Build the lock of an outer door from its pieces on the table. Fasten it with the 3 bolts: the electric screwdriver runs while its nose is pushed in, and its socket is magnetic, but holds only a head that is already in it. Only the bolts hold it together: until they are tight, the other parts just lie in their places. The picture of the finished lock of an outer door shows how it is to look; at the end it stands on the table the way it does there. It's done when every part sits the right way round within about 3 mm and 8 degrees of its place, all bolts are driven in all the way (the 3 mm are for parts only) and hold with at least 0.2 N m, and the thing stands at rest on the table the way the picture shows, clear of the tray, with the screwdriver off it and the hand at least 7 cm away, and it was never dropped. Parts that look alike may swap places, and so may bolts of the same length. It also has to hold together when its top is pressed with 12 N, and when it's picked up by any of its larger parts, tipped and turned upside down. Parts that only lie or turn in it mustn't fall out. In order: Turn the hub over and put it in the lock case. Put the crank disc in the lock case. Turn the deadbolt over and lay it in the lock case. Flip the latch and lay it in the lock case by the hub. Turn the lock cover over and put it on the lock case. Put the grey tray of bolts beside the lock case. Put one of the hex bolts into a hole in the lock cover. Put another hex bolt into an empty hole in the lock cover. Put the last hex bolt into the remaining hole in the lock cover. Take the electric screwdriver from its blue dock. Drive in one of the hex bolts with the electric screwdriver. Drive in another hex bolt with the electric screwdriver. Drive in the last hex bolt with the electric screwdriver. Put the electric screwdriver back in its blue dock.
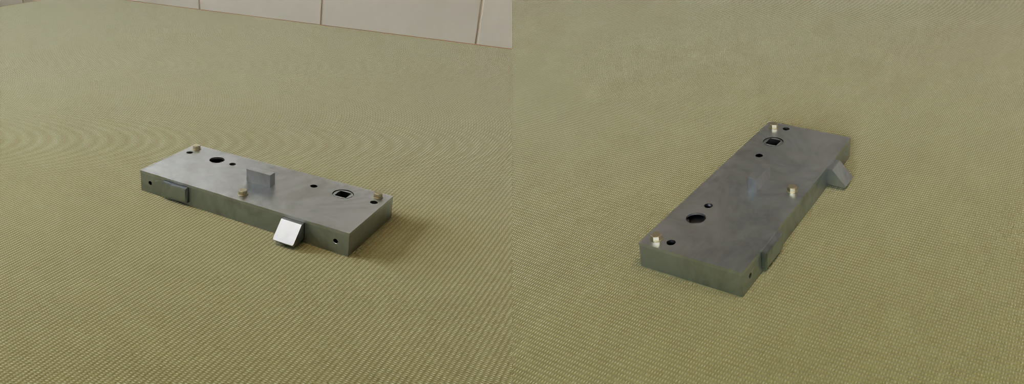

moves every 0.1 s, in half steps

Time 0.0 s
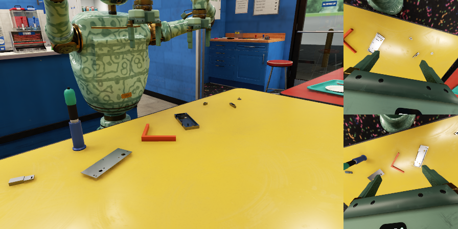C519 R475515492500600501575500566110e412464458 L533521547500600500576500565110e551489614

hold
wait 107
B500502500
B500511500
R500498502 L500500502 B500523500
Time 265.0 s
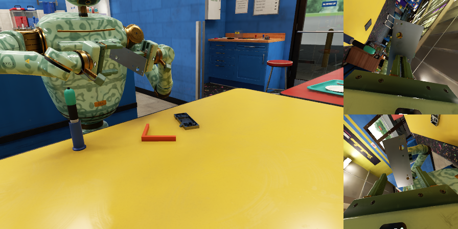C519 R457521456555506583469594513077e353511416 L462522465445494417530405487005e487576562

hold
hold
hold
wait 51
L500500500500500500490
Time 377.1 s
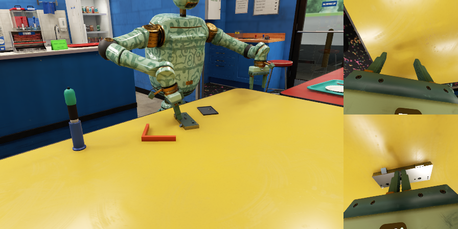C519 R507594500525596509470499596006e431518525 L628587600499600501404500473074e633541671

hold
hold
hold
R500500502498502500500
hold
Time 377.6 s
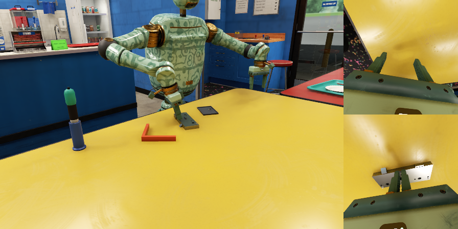C519 R507594500525596508471500596006e431518525 L628587600499600501404500473074e633541671

R500500502
R500500500
hold
R500502500
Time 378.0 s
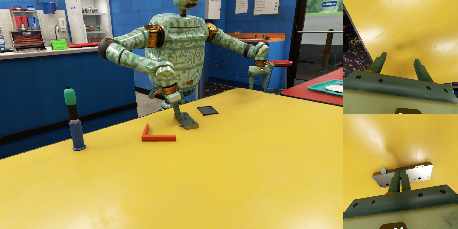C519 R507594500525596508471500596006e431518525 L628587600499600501404500473074e633541671

hold
R500500500
hold
hold
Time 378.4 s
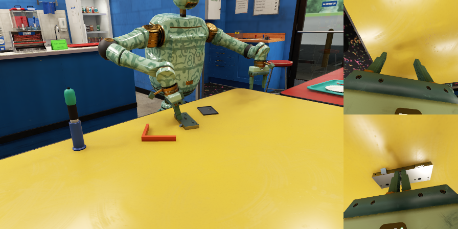C519 R507594500525596508471500596006e431518525 L628587600499600501404500473074e633541671

hold
hold
hold
Re496518506
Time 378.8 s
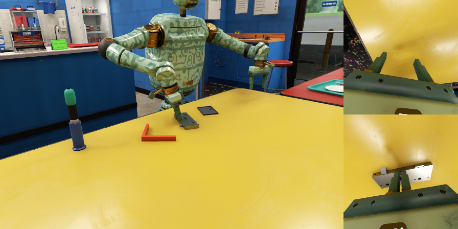C519 R507594500525596508471500596006e431518525 L628587600499600501404500473074e633541671

hold
hold
hold
hold
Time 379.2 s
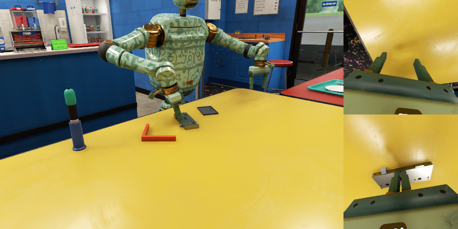C519 R507594500525596508471500596006e430520526 L628587600499600501404500473074e633541671

hold
hold
hold
hold
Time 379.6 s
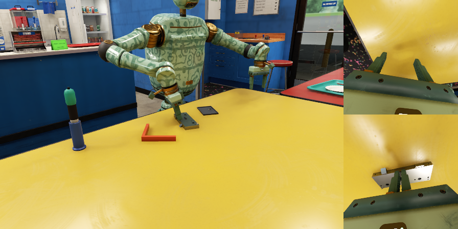C519 R507594500525596508471500596006e430520526 L628587600499600501404500473074e633541671

hold
hold
hold
hold
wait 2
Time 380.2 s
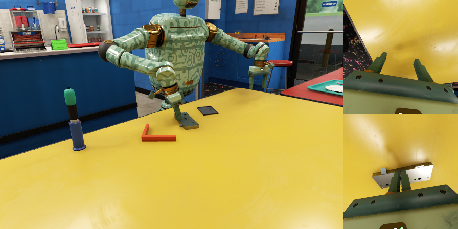C519 R507594500525596508471500596006e430520526 L628587600499600501404500473074e633541671

hold
hold
hold
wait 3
R500500502
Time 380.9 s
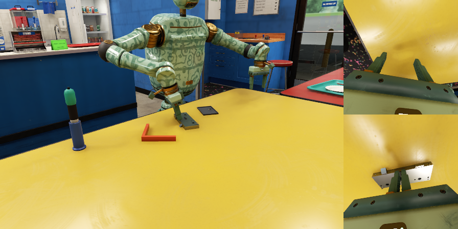C519 R507594500525596508471500596006e430520526 L628587600499600501404500473074e633541671

R498500504500504500500
R498500504
R500502502
hold
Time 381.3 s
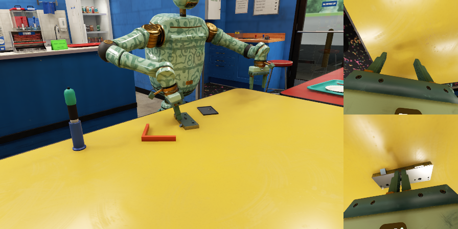C519 R507595501526596507473500596006e430520526 L628587600499600501404500473074e633541671

hold
R502500500
R500500500
hold
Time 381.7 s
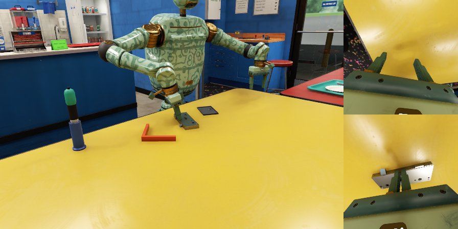C519 R507595500526596507473500596006e430520526 L628587600499600501404500473074e633541671

hold
R500500502
hold
hold
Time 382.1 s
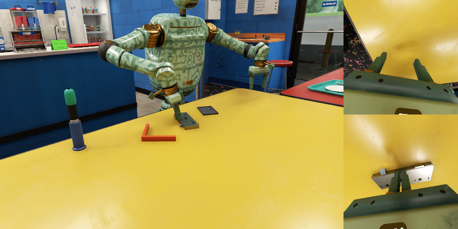C519 R507595501526596507473500596006e430520526 L628587600499600501404500473074e633541671

hold
hold
Re496516504
hold
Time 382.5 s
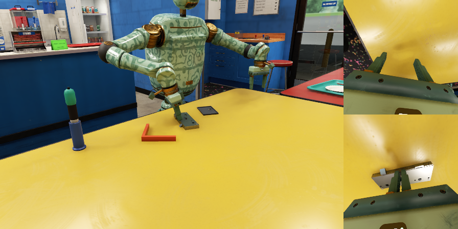C519 R507595501526596507473500596006e430521526 L628587600499600501404500473074e633541671

hold
R500500500
hold
hold
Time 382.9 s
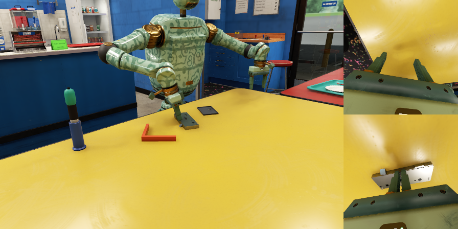C519 R507595501526596507473500596006e430522526 L628587600499600501404500473074e633541671

hold
hold
hold
hold
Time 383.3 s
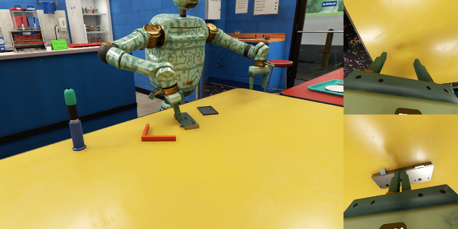C519 R507595501526596507473500596006e430522526 L628587600499600501404500473074e633541671

hold
hold
hold
hold
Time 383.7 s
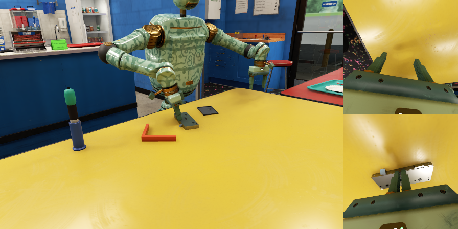C519 R507595501526596507473500596006e430522526 L628587600499600501404500473074e633541671

hold
hold
hold
hold
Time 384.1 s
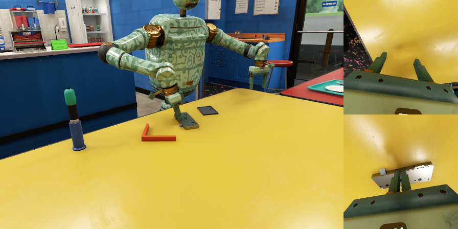C519 R507595501526596507473500596006e430522526 L628587600499600501404500473074e633541671

R498500500500500500505
hold
hold
hold
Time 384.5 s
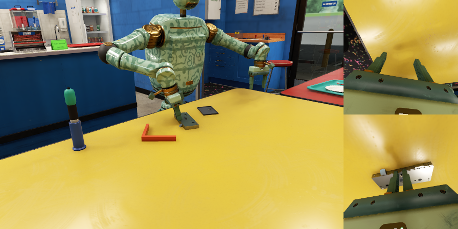C519 R507595501526596507473500596011e430522526 L628587600499600501404500473074e633541671

R500498500
R500494500
R500488500
R500480500
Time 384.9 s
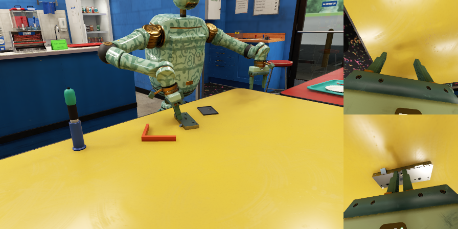C519 R507594500526596507473500596011e430522526 L628587600499600501404500473074e633541671

R500476500
R500474500
R500476502
R500482502
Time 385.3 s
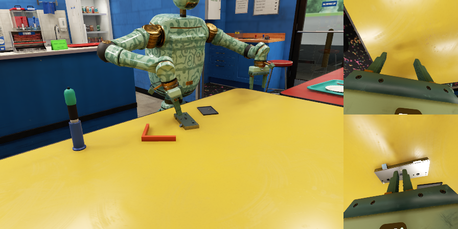C519 R507589500526596507473500596011e429520527 L628587600499600501404500473074e633541671

R500488502
hold
hold
hold
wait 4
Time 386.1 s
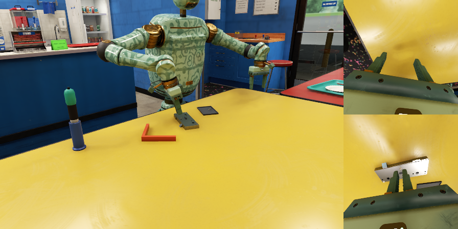C519 R507588501526596507473500596011e429520527 L628587600499600501404500473074e633541671

hold
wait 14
R500498500498494500500
R502496502496486500500
R504494506492468502500
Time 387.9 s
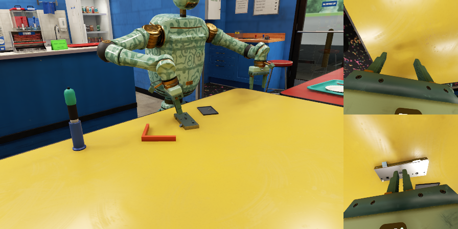C519 R507587501525597507466502594011e429520526 L628587600499600501404500473074e633541671

R506492510486450506500
R508492512484436508500
R510492512482426508540
R510496512482422510540
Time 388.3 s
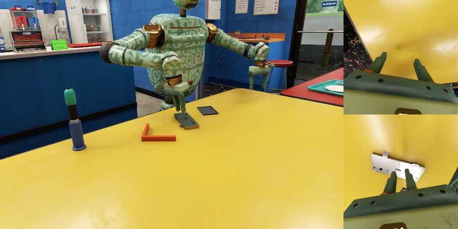C519 R509586503516599505425509566038e432521525 L628587600499600501404500473074e633541671

R508500512484420510540
R508504512488420510529
R508508512488420512500
R510512512490424512500
